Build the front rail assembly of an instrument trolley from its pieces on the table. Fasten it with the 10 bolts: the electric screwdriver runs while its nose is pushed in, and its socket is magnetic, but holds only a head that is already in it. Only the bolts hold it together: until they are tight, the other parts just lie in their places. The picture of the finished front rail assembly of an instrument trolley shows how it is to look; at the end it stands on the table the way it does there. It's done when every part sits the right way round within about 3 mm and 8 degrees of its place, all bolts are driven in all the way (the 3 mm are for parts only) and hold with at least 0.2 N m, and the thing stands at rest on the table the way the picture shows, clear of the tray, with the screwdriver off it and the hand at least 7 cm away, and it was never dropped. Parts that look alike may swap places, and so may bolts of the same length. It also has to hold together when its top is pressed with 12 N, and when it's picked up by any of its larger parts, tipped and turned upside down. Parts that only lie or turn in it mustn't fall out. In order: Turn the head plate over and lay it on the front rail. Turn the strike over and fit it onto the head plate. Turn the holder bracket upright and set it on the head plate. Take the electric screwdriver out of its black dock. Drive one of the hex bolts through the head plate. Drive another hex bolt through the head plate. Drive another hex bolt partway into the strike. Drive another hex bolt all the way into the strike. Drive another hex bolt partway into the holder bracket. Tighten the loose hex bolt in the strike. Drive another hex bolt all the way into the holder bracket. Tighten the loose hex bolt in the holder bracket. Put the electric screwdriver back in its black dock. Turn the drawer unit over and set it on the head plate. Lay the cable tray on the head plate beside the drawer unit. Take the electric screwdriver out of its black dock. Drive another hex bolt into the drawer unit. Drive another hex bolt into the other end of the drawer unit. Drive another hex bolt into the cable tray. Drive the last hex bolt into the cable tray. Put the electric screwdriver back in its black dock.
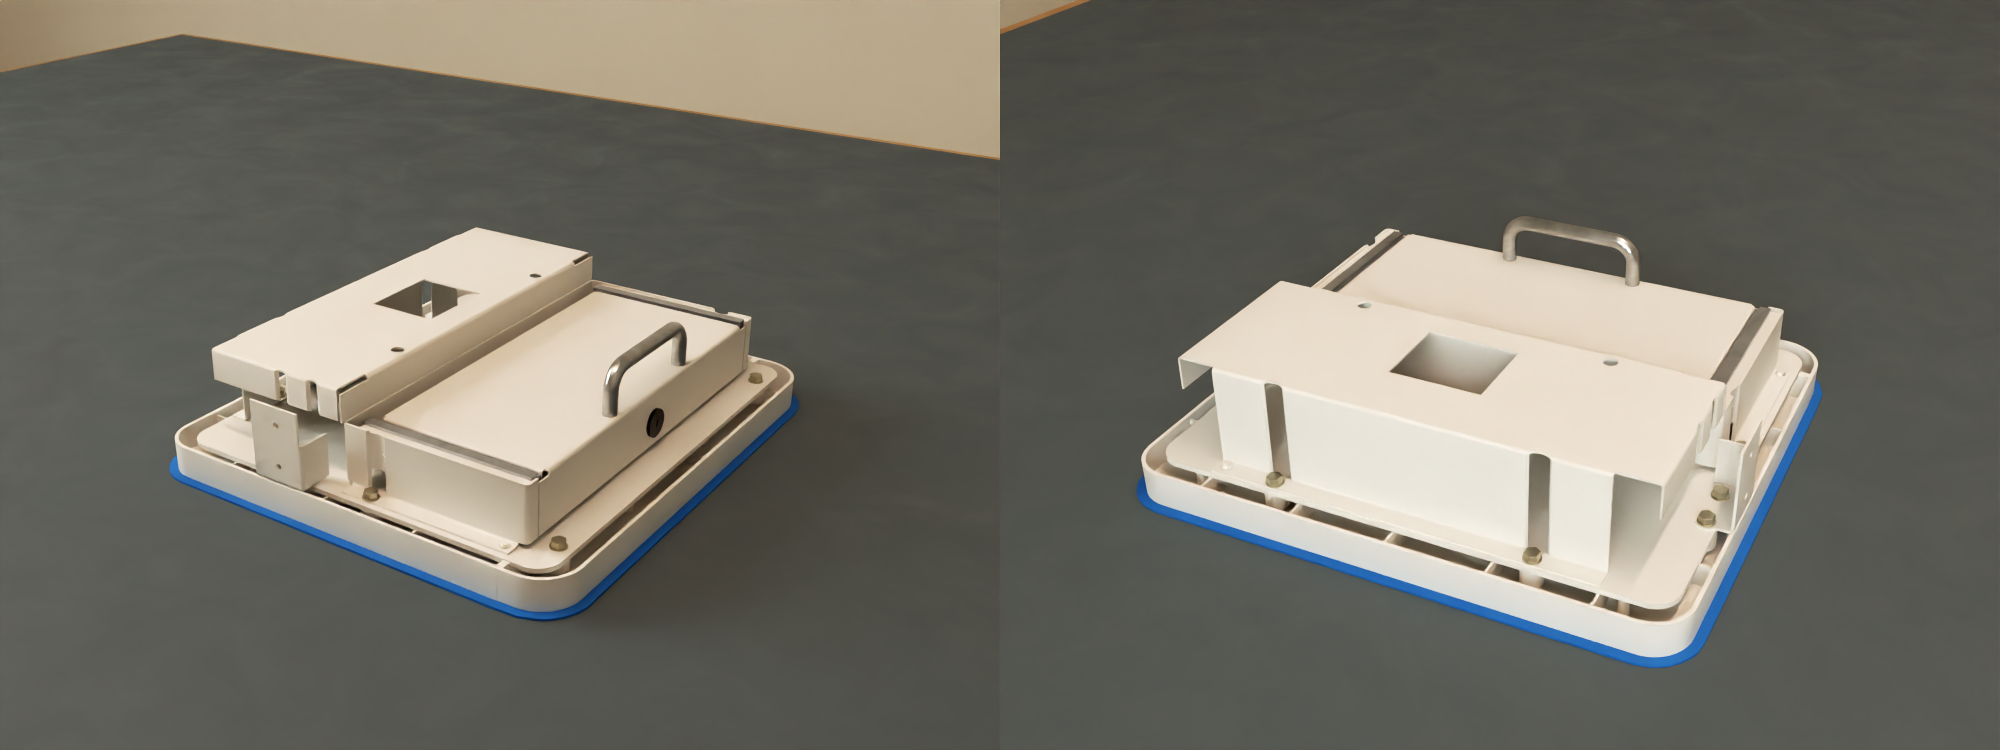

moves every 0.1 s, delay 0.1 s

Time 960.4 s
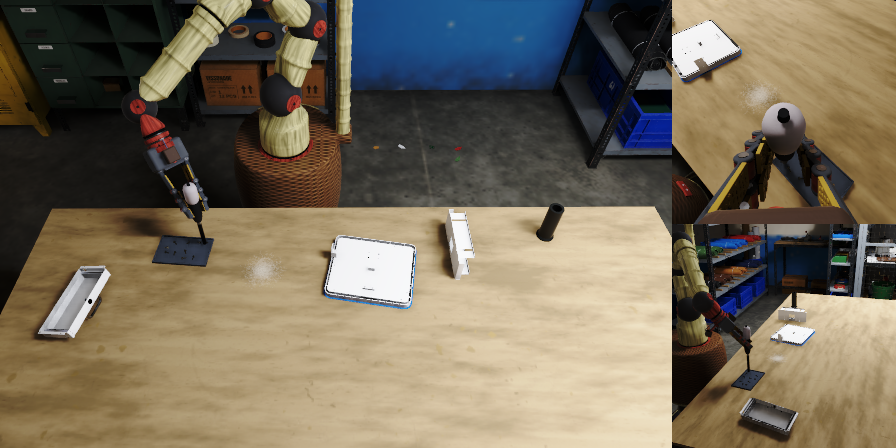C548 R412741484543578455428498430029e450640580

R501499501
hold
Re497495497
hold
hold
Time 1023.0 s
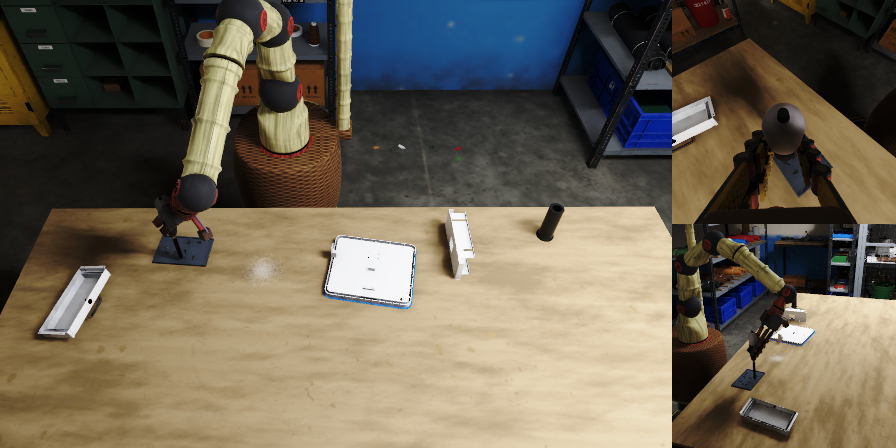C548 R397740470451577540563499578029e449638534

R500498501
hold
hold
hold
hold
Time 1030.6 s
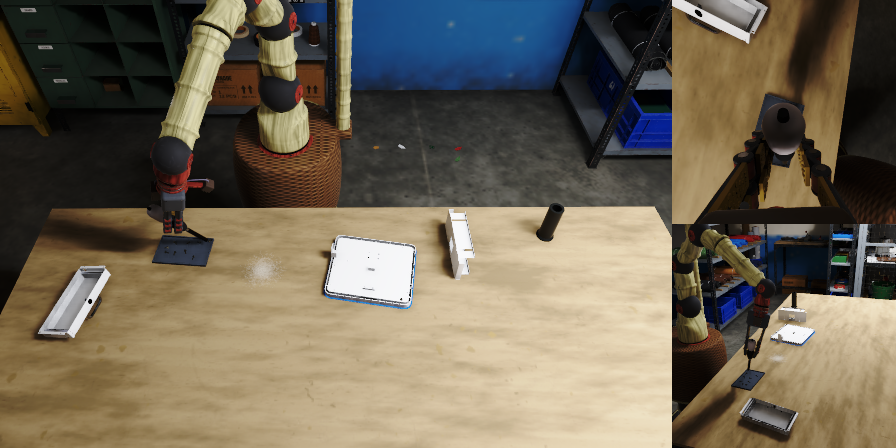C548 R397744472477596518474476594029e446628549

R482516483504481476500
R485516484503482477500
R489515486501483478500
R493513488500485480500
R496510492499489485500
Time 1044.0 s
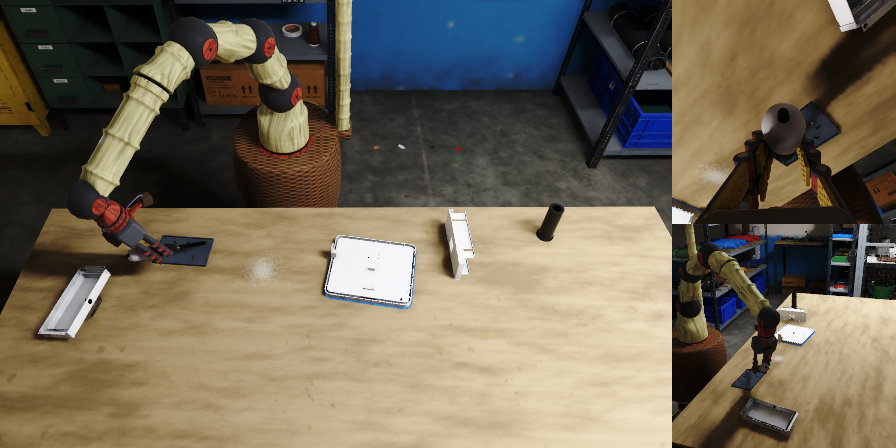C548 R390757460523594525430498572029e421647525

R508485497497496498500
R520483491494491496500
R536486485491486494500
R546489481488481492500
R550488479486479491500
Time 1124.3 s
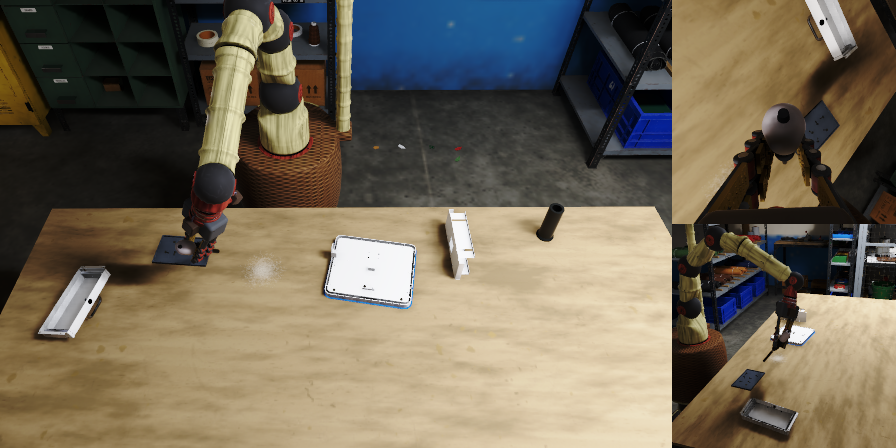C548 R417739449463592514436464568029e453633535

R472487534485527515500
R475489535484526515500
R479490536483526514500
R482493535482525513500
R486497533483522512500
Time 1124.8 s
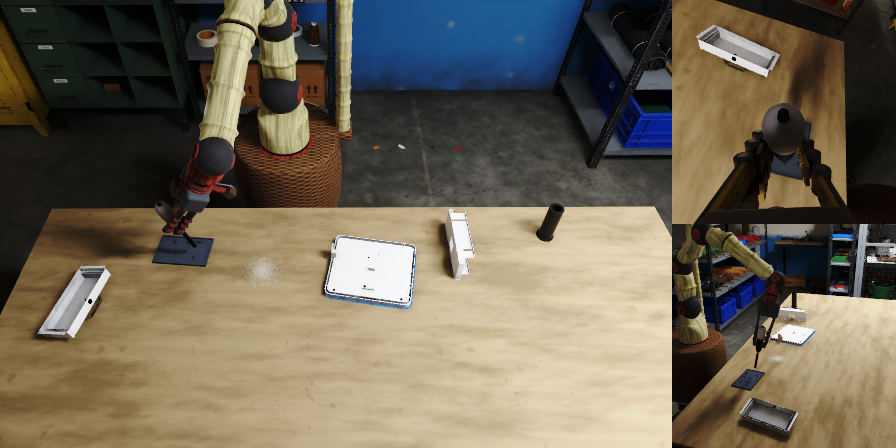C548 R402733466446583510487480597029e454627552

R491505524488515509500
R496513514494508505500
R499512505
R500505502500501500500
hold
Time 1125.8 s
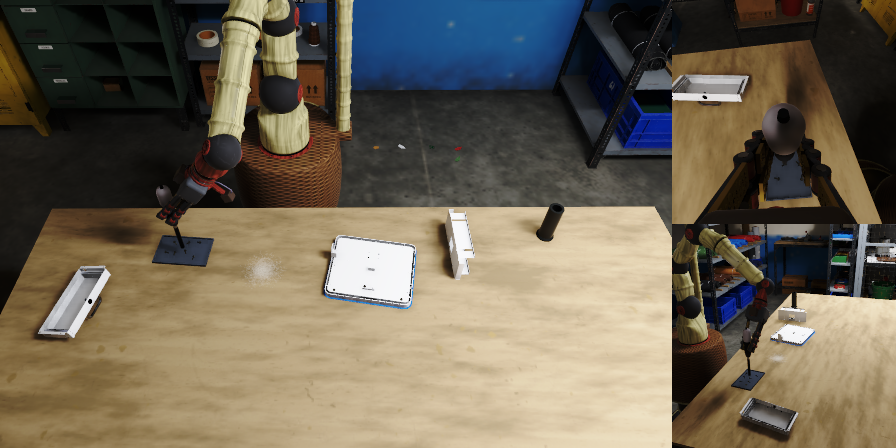C548 R397737476438578508512499599029e455628559

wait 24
R501499502
R501502502
R502503502
R502503502
R502502502
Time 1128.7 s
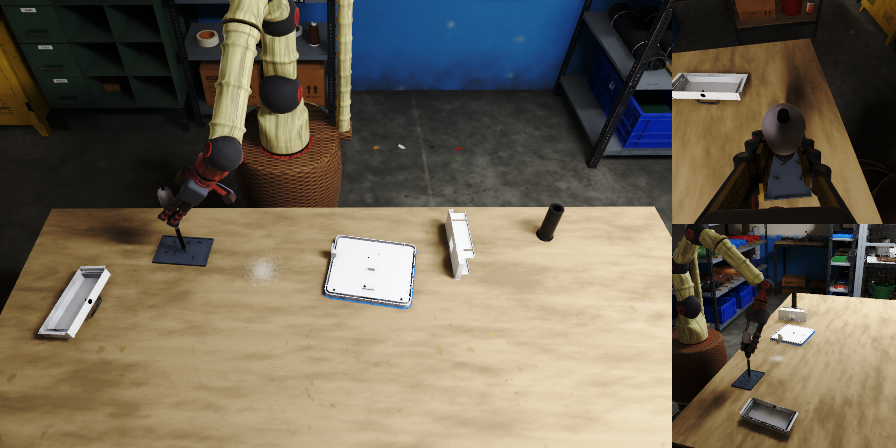C548 R398739476437578509512499599029e455628558

R501501501
R500500501
R500500501
R500500501
R500500501
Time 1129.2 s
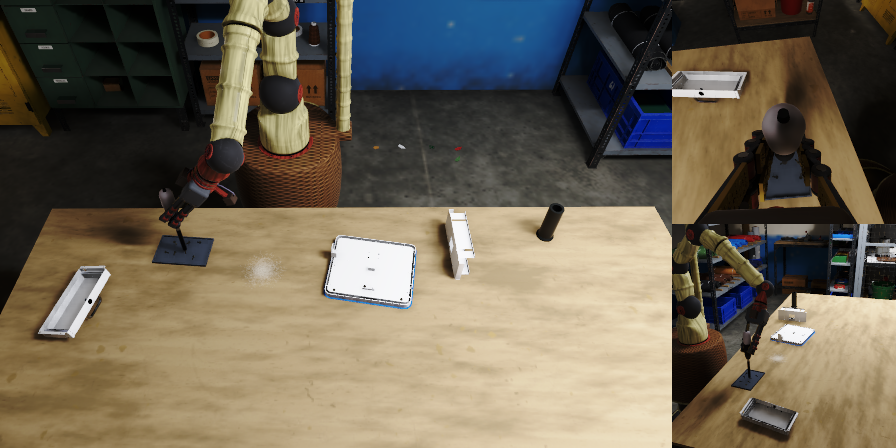C548 R398740476438578509512499599029e455628558

R500500501
R500500501
hold
R500498501
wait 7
R502498501500499500500
R505498500500497500500
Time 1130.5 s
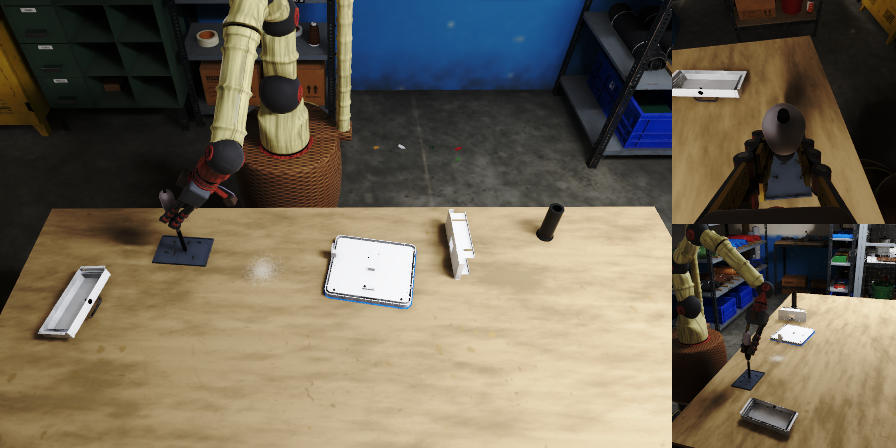C548 R398741476438578509512499599029e455629558

R509499500500494500500
R512499500500492500500
R514499500500491500500
R515499498500490500500
R513499496500490500500
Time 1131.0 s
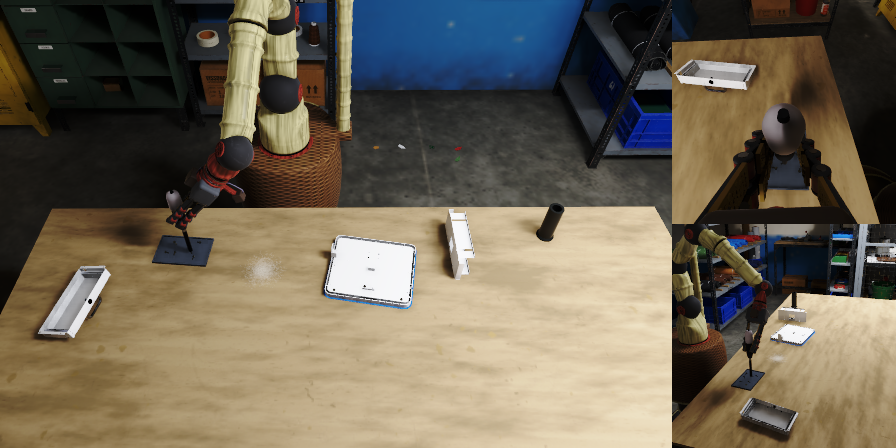C548 R403741476436577501500499600029e457628561

R510499493500490499500
R508499491500490499500
R507499490499490499500
R507499490499491499500
R507498490499491500500
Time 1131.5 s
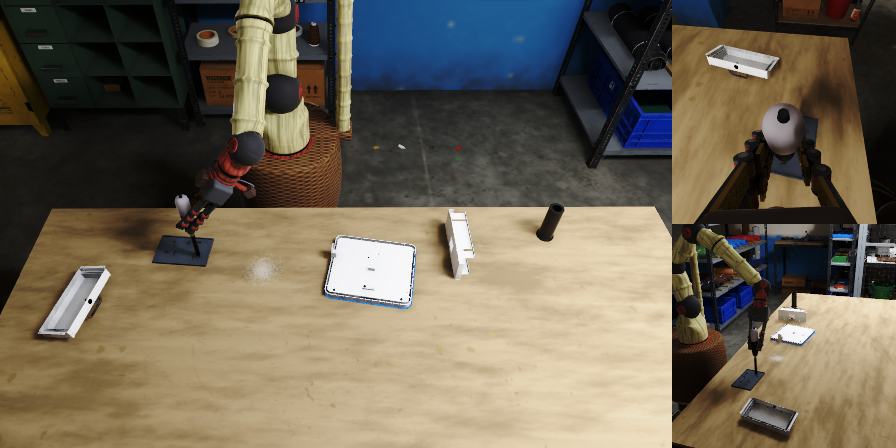C548 R409741472437577490482498598029e458627565

R505498493500494500500
hold
hold
hold
hold
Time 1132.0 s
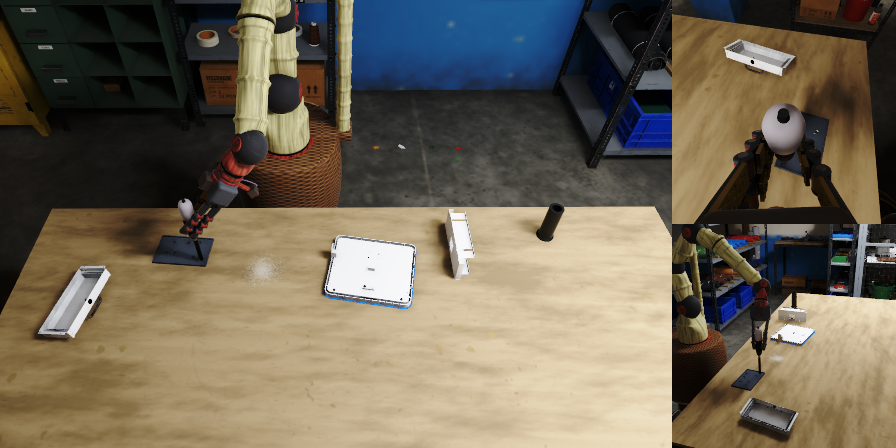C548 R411741469438577485473498596029e458627566

hold
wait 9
R500499500499501500500
R501499499499503500500
R502499498500504500500
R502499497500504500500
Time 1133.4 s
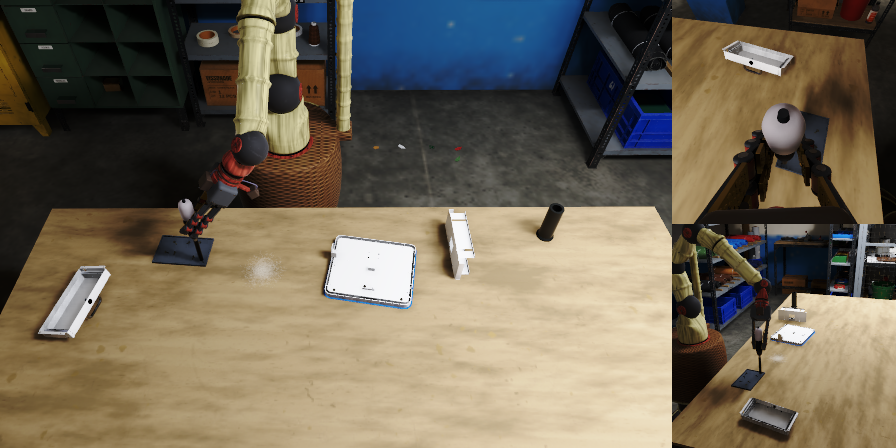C548 R411741468438577486476499597029e458627565

R501499497499504500500
R501499499499504500500
R501499499499503500500
hold
hold
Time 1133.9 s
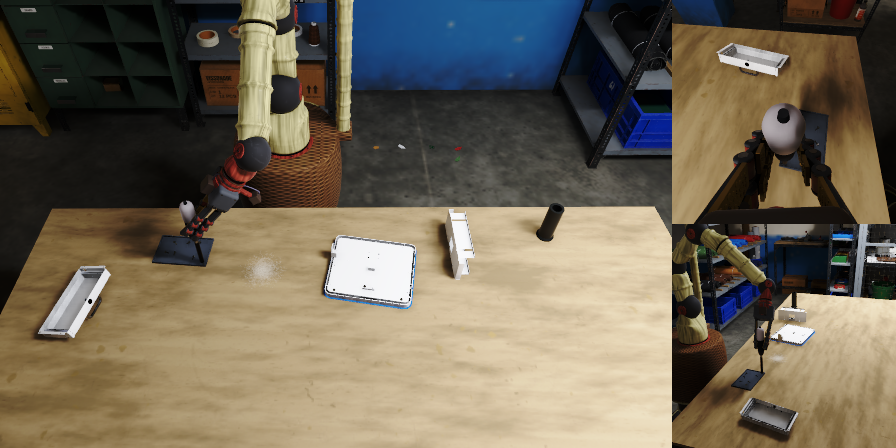C548 R412741467437577490483499598029e459628561

R499499501500500499500
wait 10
R500499501
hold
hold
hold
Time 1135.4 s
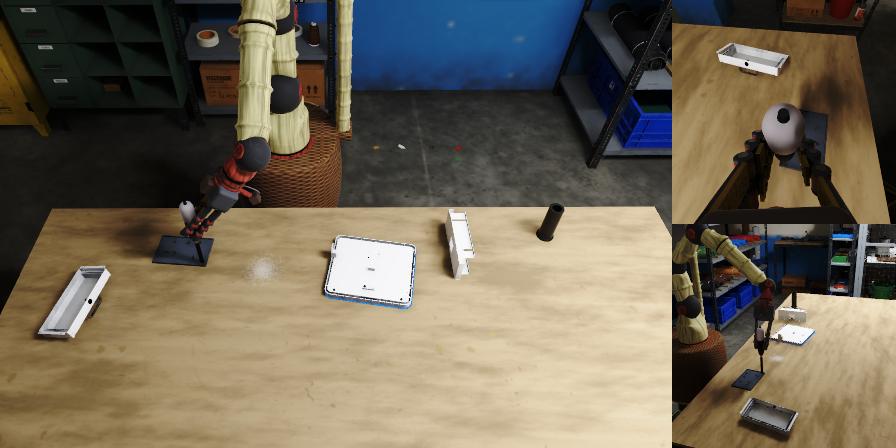C548 R412741467437577490483499598029e459628561

hold
R499496502
R498492503499501498500
R492491506496504494500
R486495512492507490500
R479501518489511484500
R474504522488515480500
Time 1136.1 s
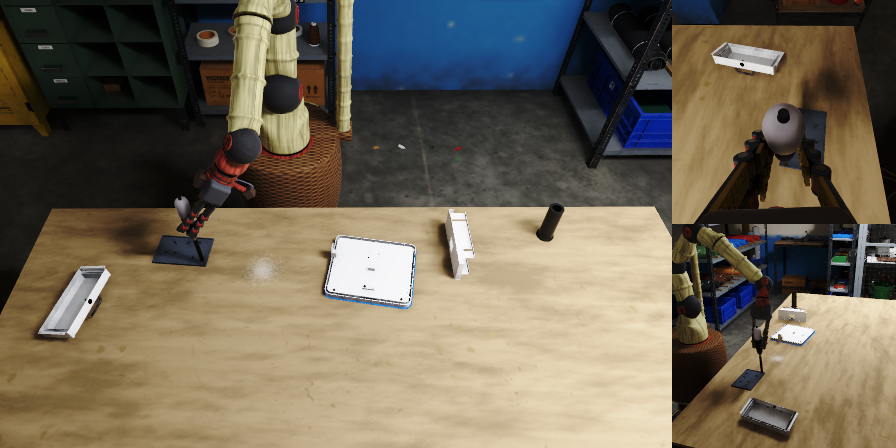C548 R409740469443581489488506599029e457626566

R473505522488517478500
R474507522489518477500
R477510521491519477500
R479513521493519477500
R483515520494519476500
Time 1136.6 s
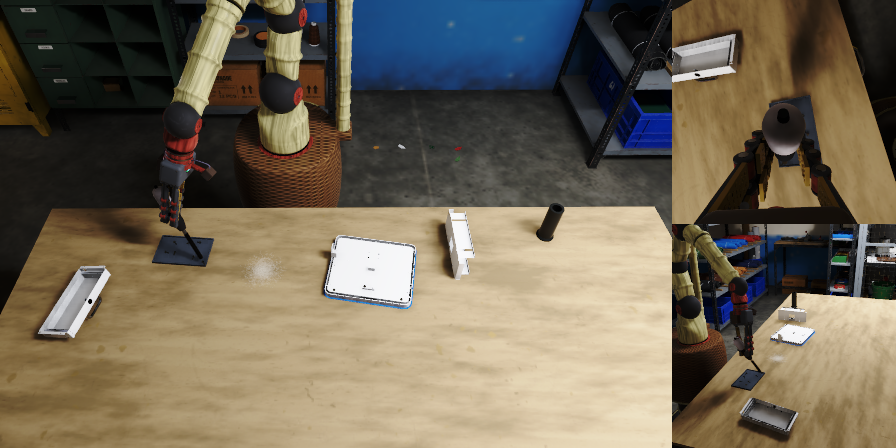C548 R396744480476596483525523594029e452623573

R486516520495520476500
R489515518497519477500
R491515516498517478500
R494512513499514481500
R497508510500511486500
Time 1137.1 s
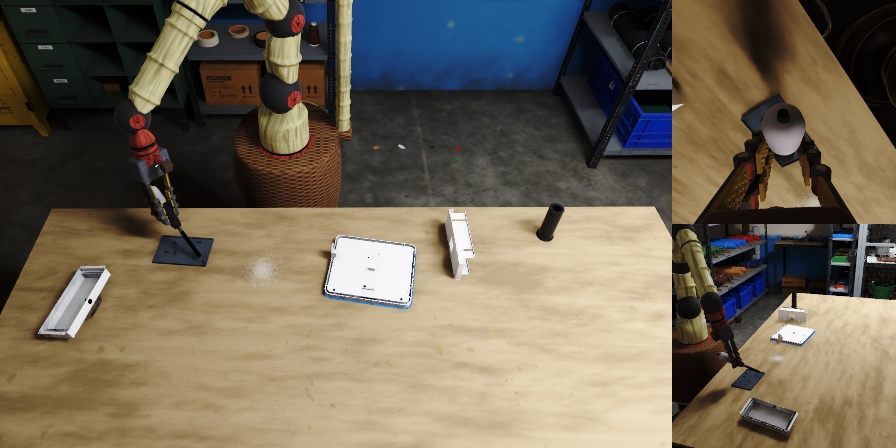C548 R389754490513597478563509577029e439626567

R499503506501506493500
R501499503501502498500
hold
hold
hold
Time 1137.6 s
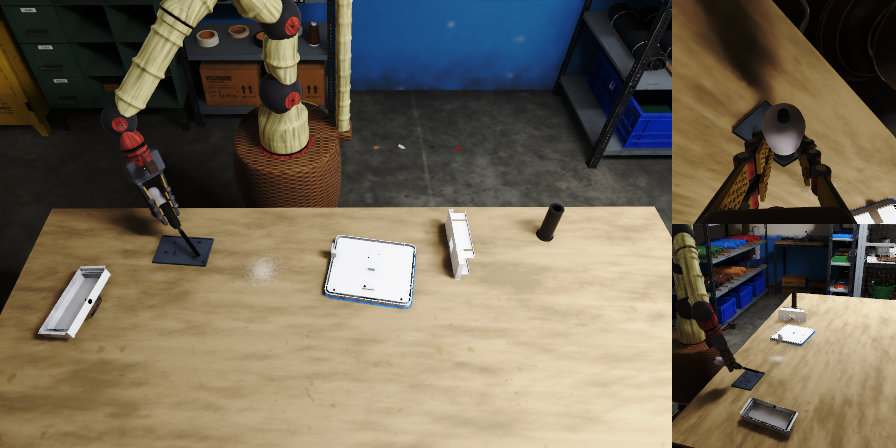C548 R388756492524594477571500570029e433628565

hold
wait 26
R502498501500501500500
R504499501500503500500
R505499501500504500500
R506498501500504500500
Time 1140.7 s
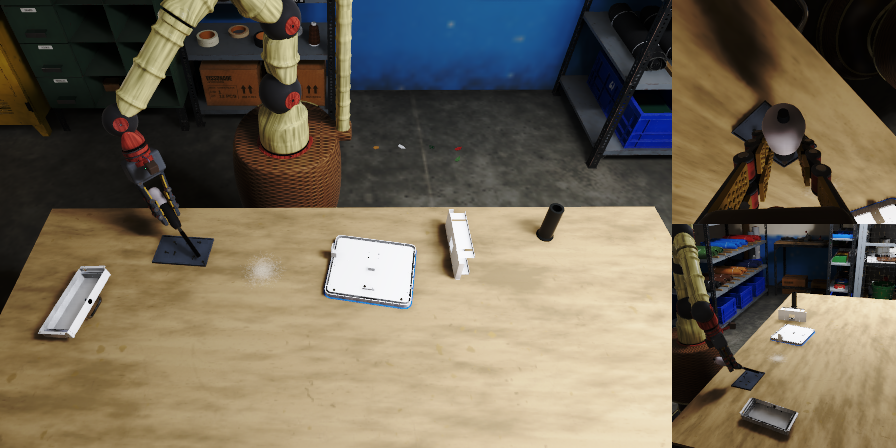C548 R388757492523594476573499569029e433628565

R506498500500504500500
R505499499
R499497502500500500500
hold
hold
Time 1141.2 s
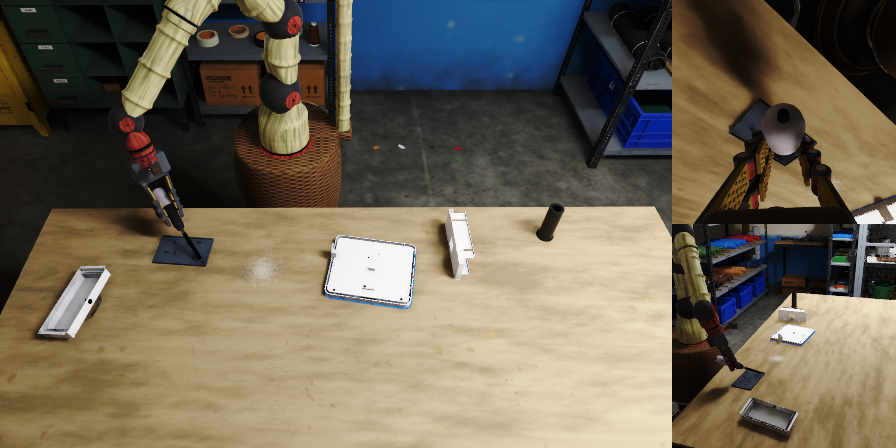C548 R390757492522594475576499565029e435628566

hold
hold
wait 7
R501497501
R503497500499501500500
R504497498
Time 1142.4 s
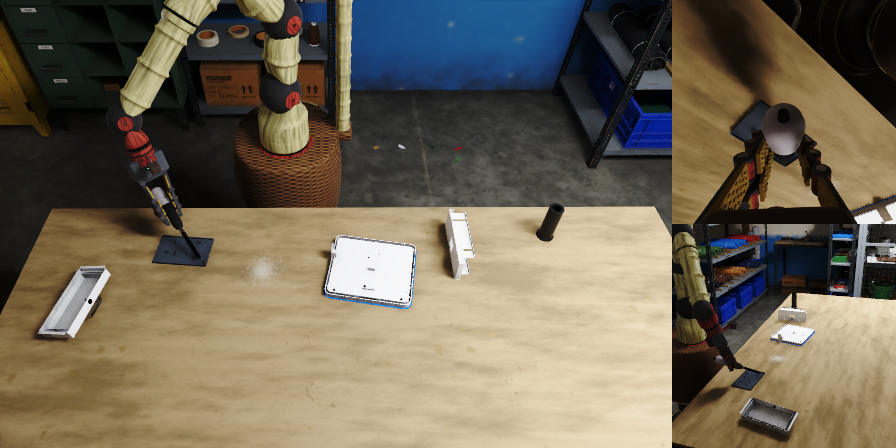C548 R389757492522594475576499565029e435628566

R504498498
R503499498
R503500499
R502500499
R502500500
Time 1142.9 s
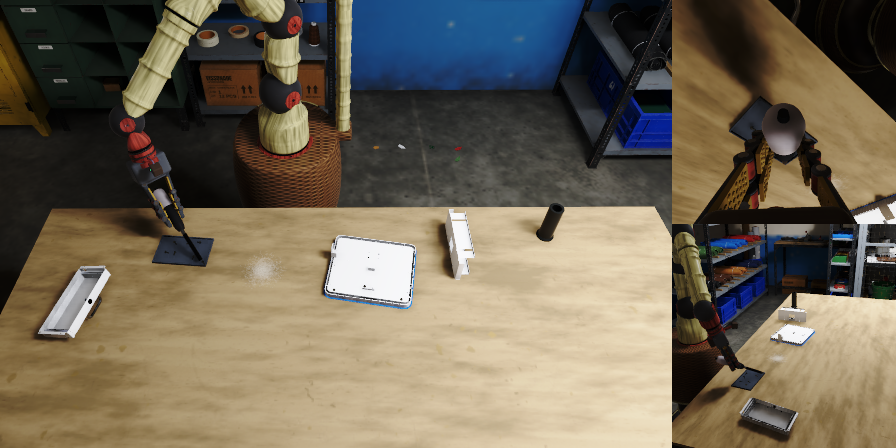C548 R391758491522594475576500565029e435628566

R501500500
R501501500
hold
R501497501
hold
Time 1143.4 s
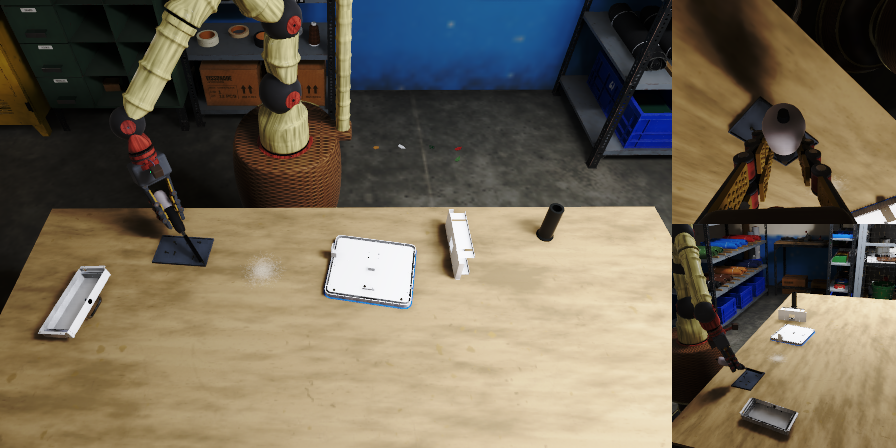C548 R391759491522594474576500565029e435628565

hold
hold
hold
hold
hold
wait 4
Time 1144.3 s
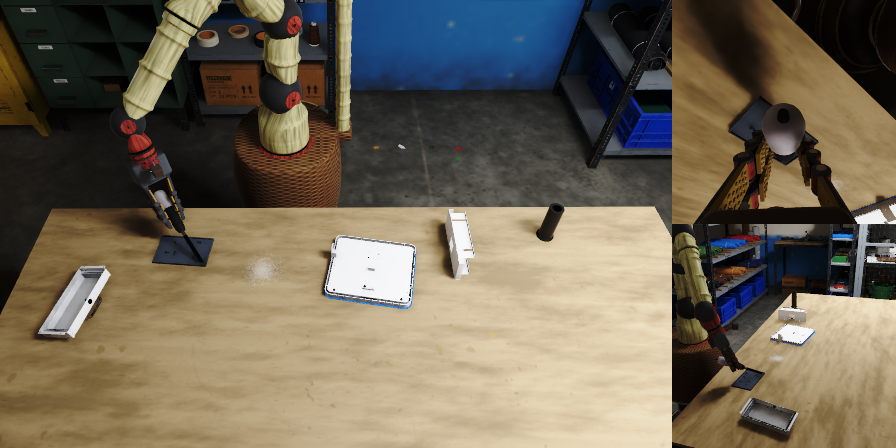C548 R391758491522594475576500565029e435628566

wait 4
R502497500
R502497499
R503498499
hold
R504499501
R505498501
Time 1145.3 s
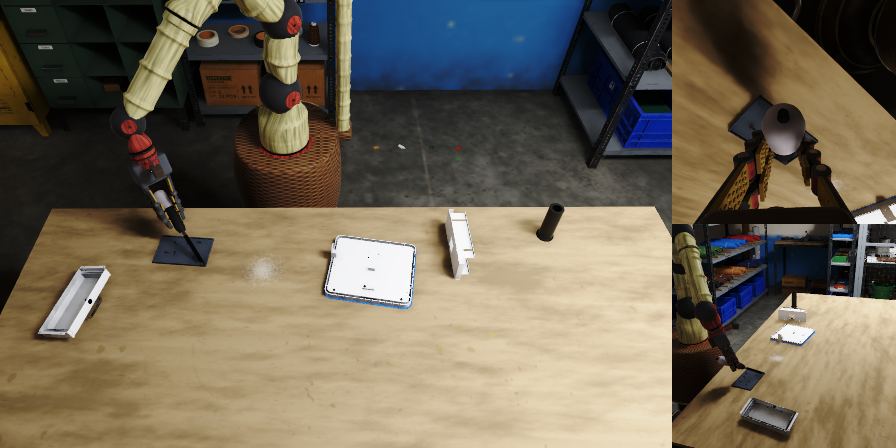C548 R391758490522594475576500565029e435628565

R504498501
R502498500
R501498499
R500498498
R500498498
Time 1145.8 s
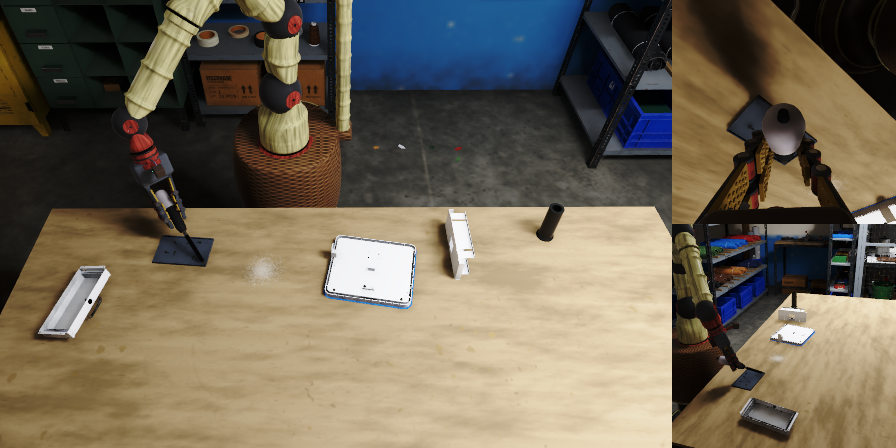C548 R392758490522594475576500565029e436628566

R500498497
R500498497
R500498497
hold
R501498500
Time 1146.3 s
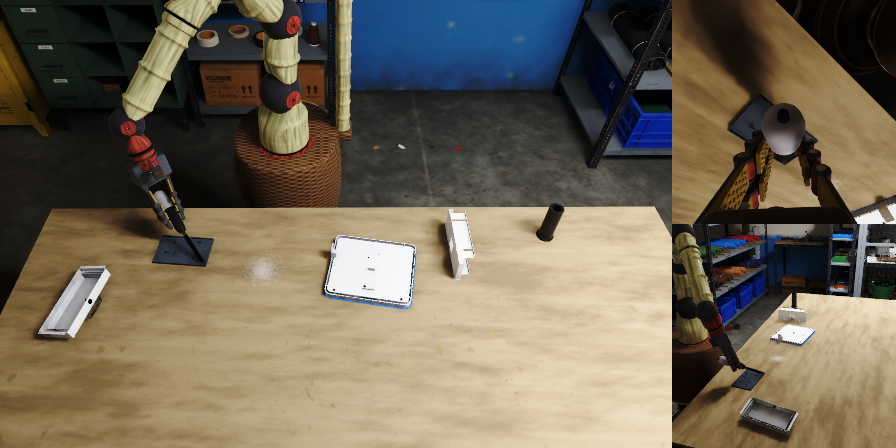C548 R391758490522595476575499566029e435628564

R502498502
R503498502
R503499502
R503499502
R503499502
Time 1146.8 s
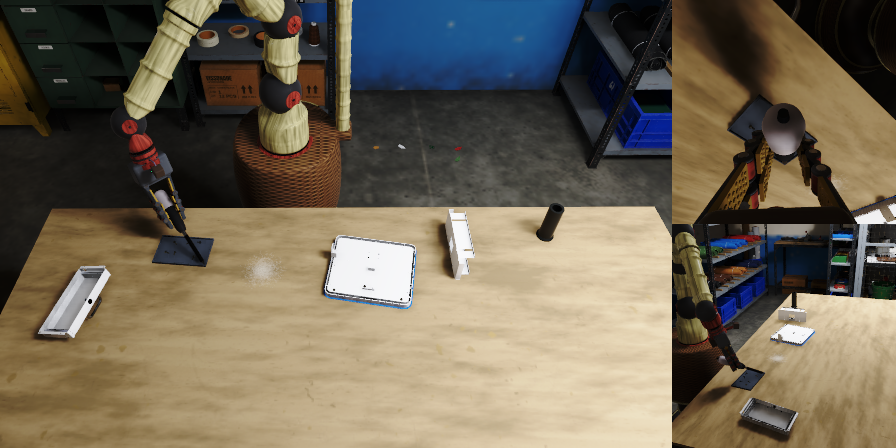C548 R392758490522594475576500565029e435628566

R503498501
hold
hold
hold
R501498501
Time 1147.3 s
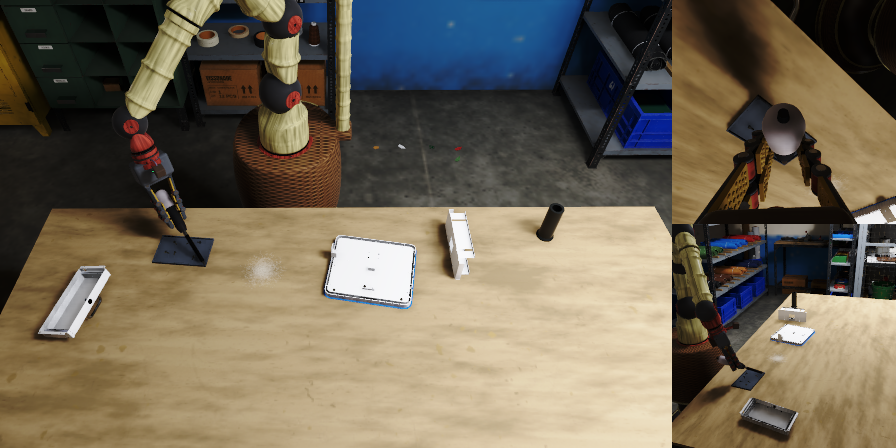C548 R392758491521594475576500565029e436628566

R500497502
R499496504
R498494506
R497493507
R496493507
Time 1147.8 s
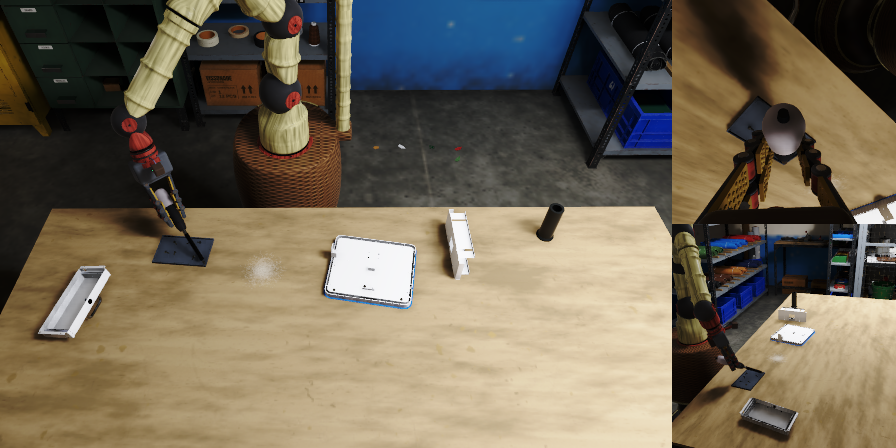C548 R391757492522594474576500565029e436627567

R496494506
hold
hold
hold
hold
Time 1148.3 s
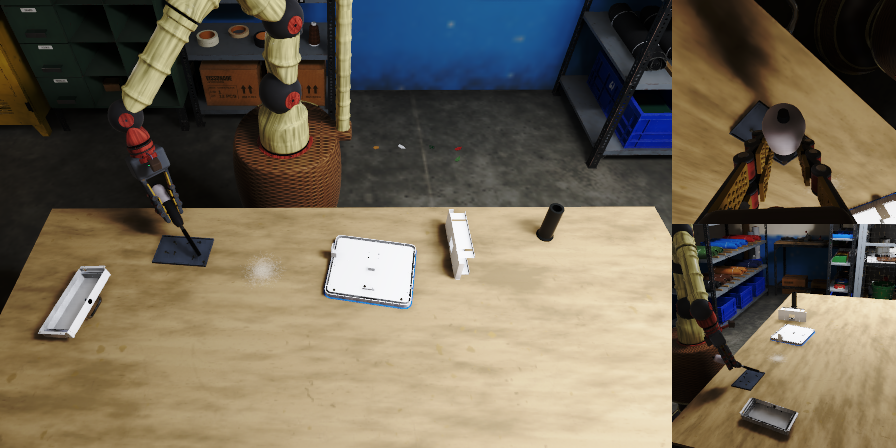C548 R390756494522594475576500565029e436627568

R501497501
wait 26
R502497502500500501500
R507497506498502505500
R513497509495505510500
R519496512492507514500
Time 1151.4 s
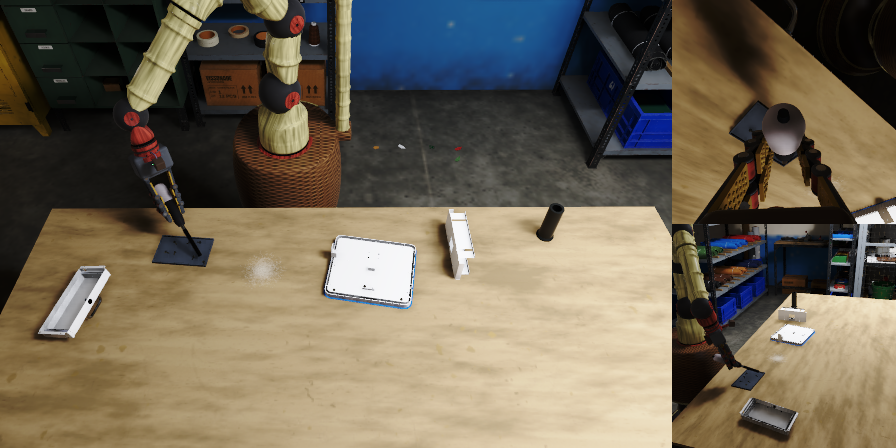C548 R391756495517595472577504563029e438626570

R521496513491507515500
R518499511492506513500
R512500508495504509500
R506500504498502504500
hold
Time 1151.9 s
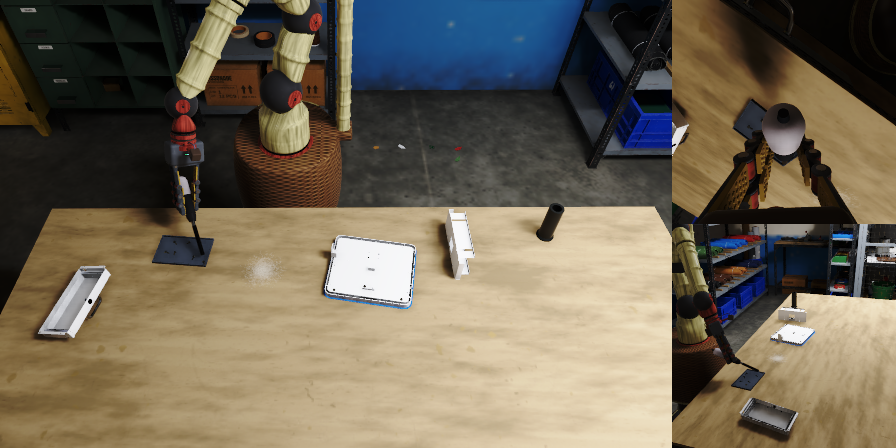C548 R400756500493591459580530552029e457624586

hold
hold
hold
hold
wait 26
R500498499
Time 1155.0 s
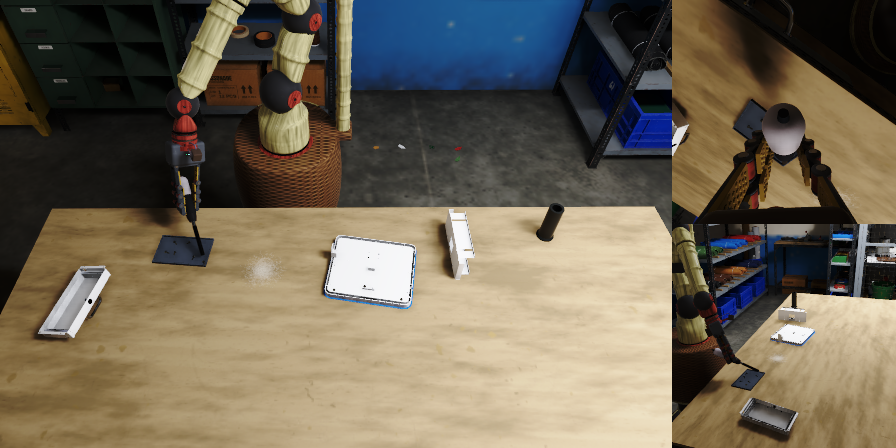C548 R400756500493591459580530552029e458624587

R501499497
R501499496
R501499496499500500500
R501499497
R502499498
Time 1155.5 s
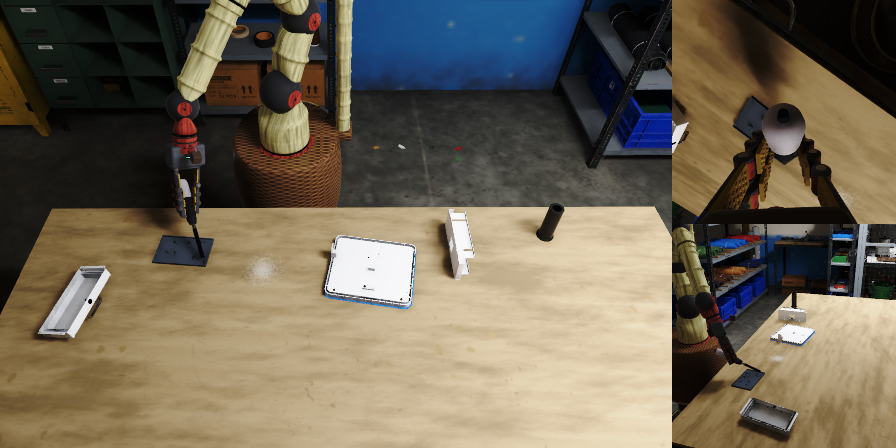C548 R400757497493591459580530552029e457624586

R502500499
R501501499
R500501500
R500500501
R500500502
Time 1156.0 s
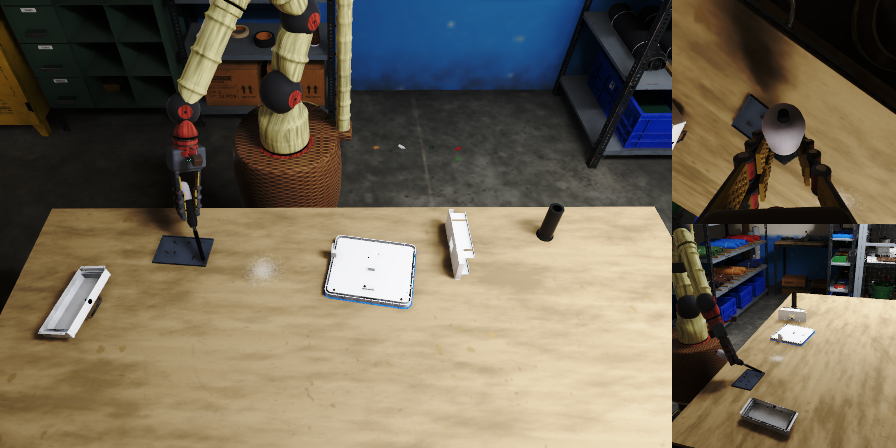C548 R401758496493591459580530552029e456625585

R500501501
R500500501
R500498501500500500500
hold
hold
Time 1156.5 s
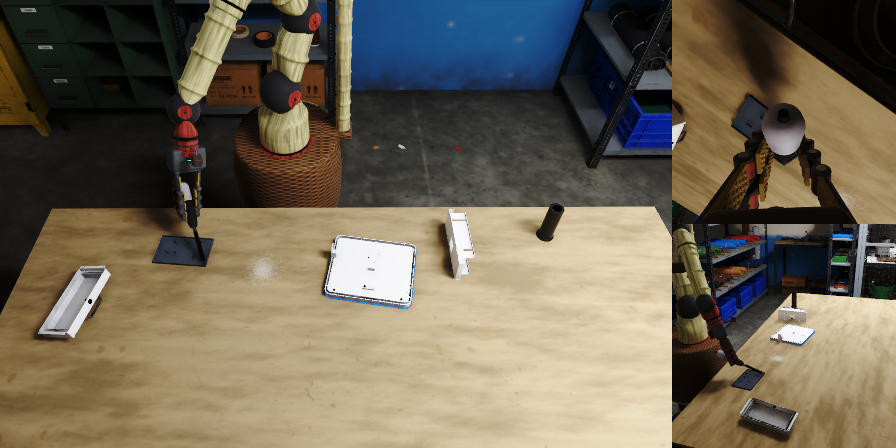C548 R401758497493591458580530552029e456625584

hold
hold
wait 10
R501498500501500501500
R501498499
R500499499
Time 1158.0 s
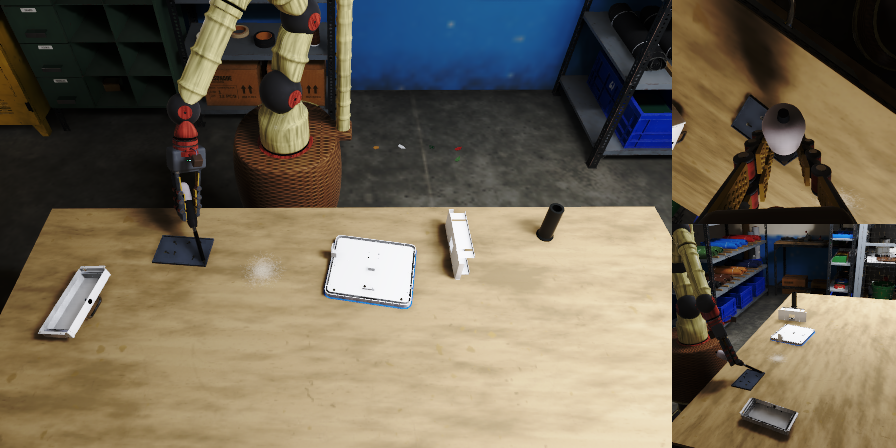C548 R401758496493591459580530552029e456625584

R499499499
R498499499
R497499499
hold
R500499500
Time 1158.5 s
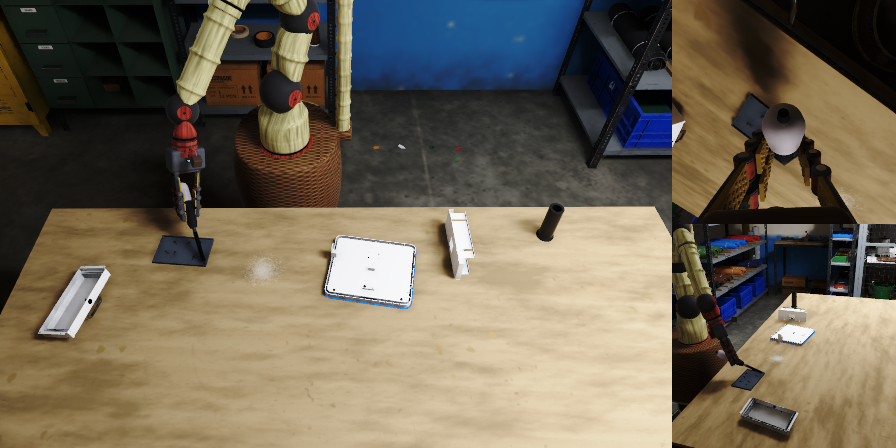C548 R400758496494591459579530553029e455625583

R501498500
R502498500
R503499501
R503499501
hold
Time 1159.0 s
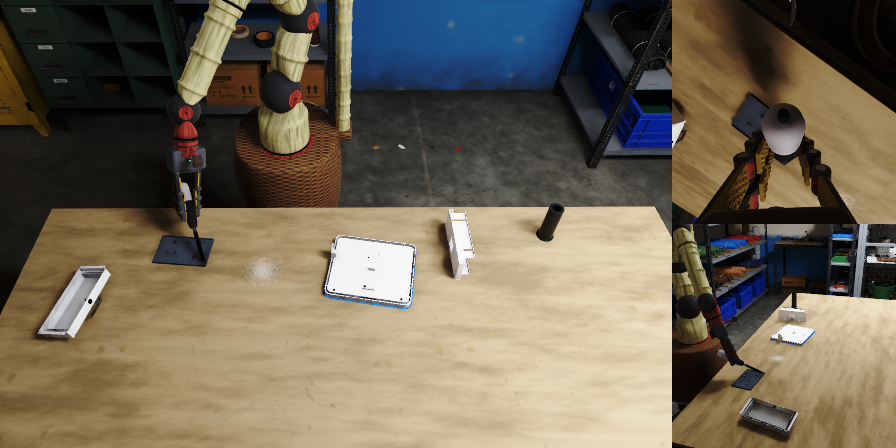C548 R401758496492591459580530552029e456625584

R499499499
R498499499
R497499499
hold
hold
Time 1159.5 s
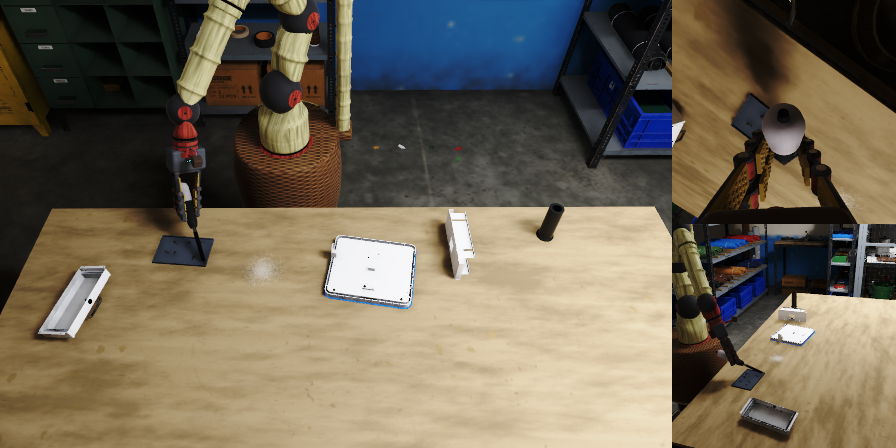C548 R400758496493591459579530553029e455625583

hold
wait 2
R499498500
R498497502
R497496504
R498495506
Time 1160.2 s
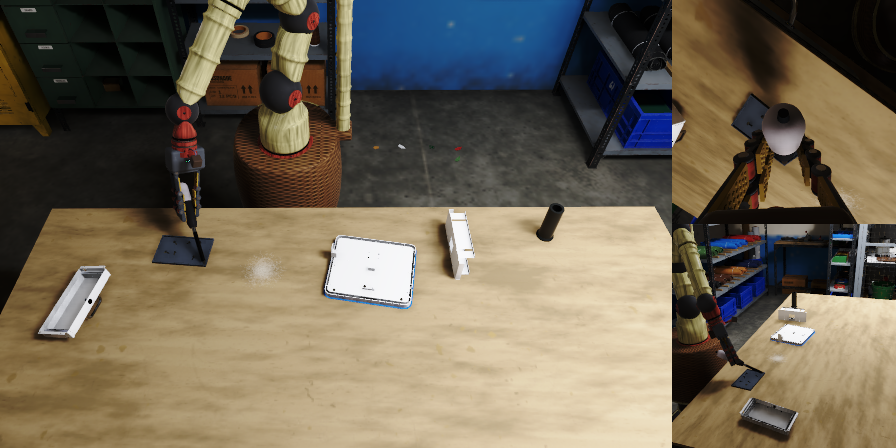C548 R400758496493591459580530553029e455625583

R498493508
R498493509
R498494507
R499496504
hold
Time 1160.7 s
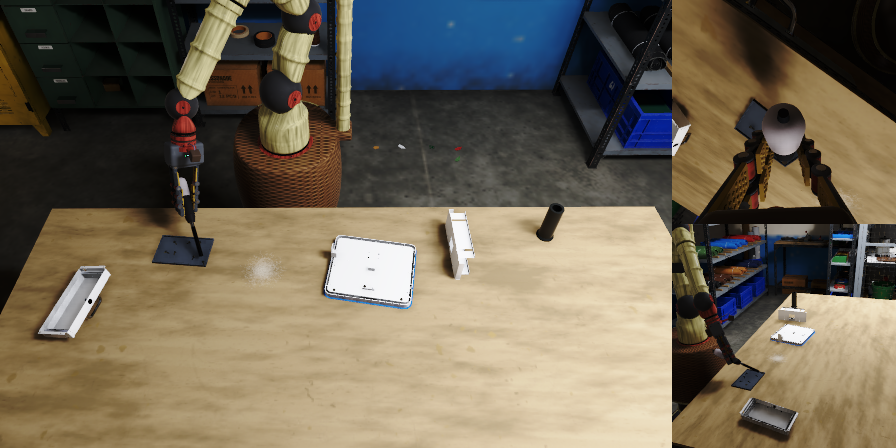C548 R399756499492591459580530552029e457624586

hold
hold
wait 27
R499498501500500499500
R497497500502501494500
R495497499504503490500
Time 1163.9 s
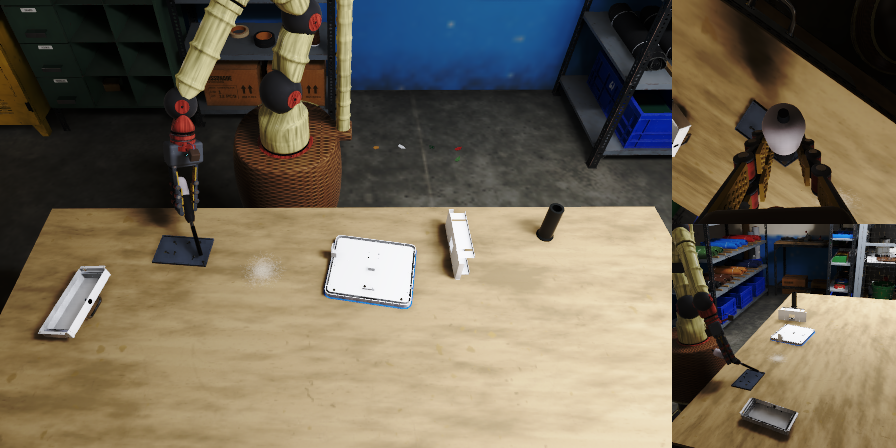C548 R399756499494591459580529552029e457624586

R492499498506504486500
R492500498507504484500
R493498499506504486500
R495498500504503490500
R499497501502501495500
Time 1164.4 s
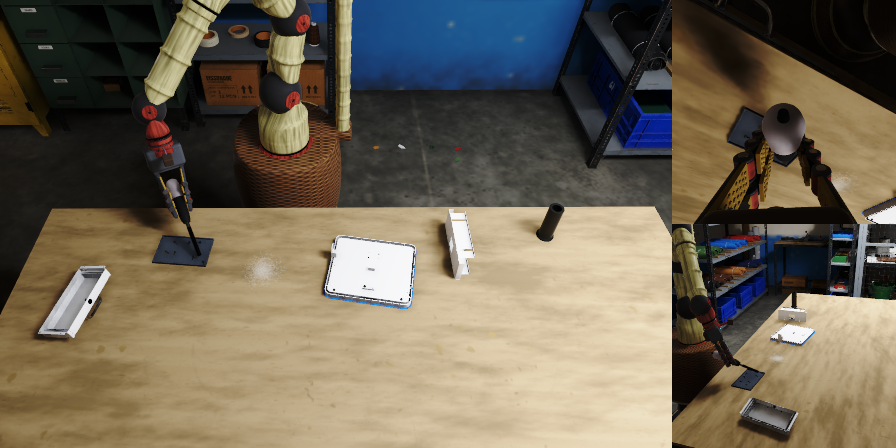C548 R395756498514594470588502548029e445624575

hold
hold
R501498501
hold
hold
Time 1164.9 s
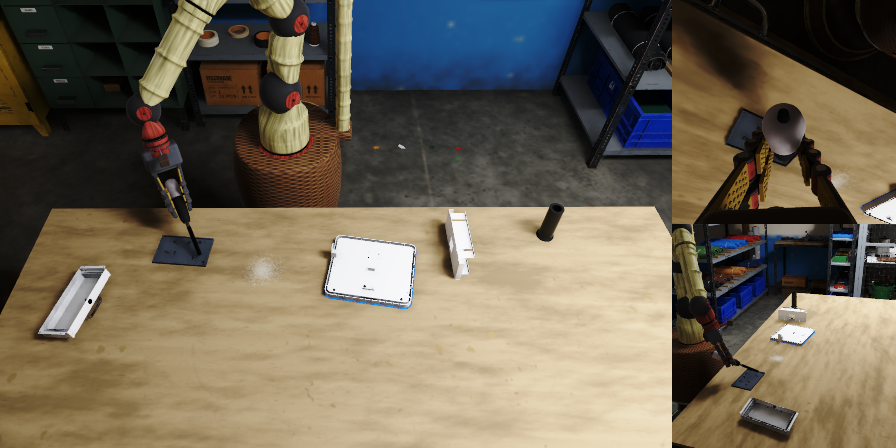C548 R395756498517594471588499548029e443624573

hold
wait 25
R500498499500499500500
R499499497500498500500
R499499496500497500500
R499498496500496500500
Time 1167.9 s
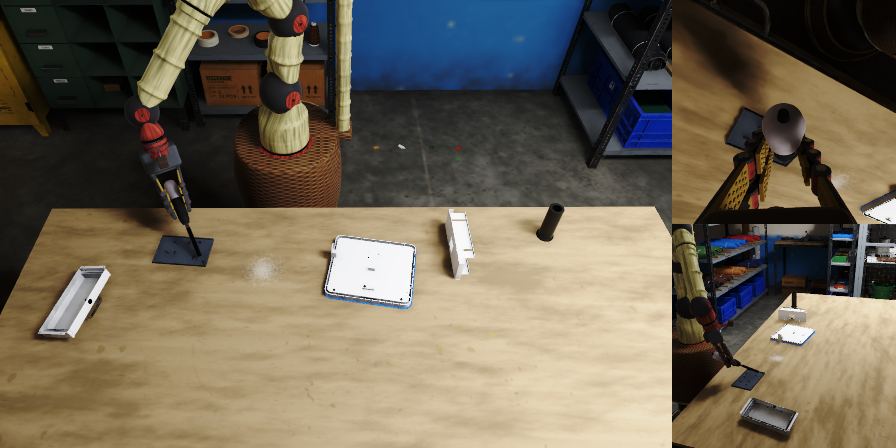C548 R394757497517594471587499550029e442625572

R499498496500496501500
R499498496500497501500
R501499496
R501500497499499500500
R502500498
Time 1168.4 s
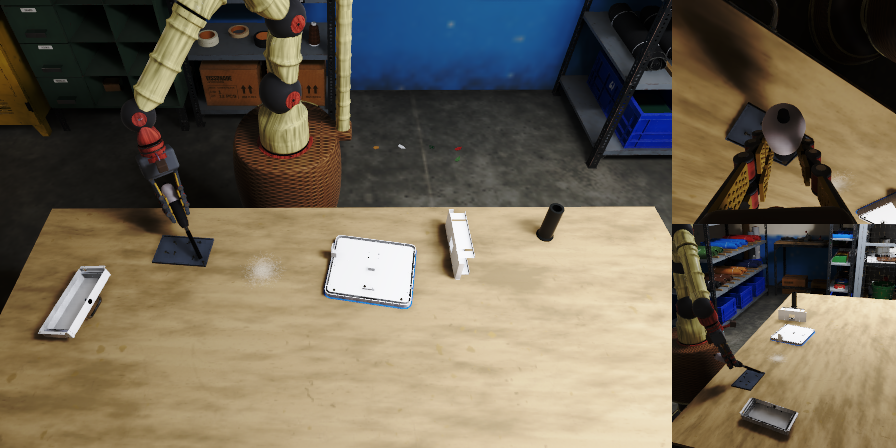C548 R394757494518594473584499554029e440625570

R502500499
R502500500
R501501500
R501501500
hold
